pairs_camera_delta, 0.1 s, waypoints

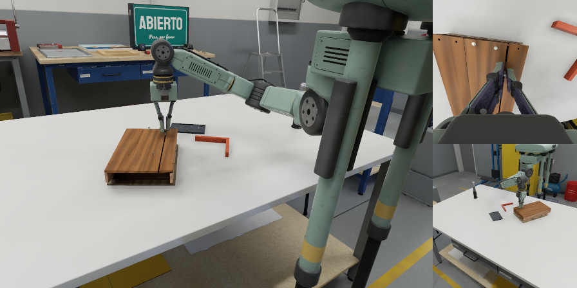R -174 -62 1024, -3 91 41, 98 -5 19, 5. Base. Camera 460, 5 -91 -40

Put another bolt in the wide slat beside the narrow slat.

position x=-2 y=-5 z=-14 rotation rx=+0.0 ry=+0.7 rz=+0.2 grip=+1 | base forward=+0 left=+0 turn_left=+0.0
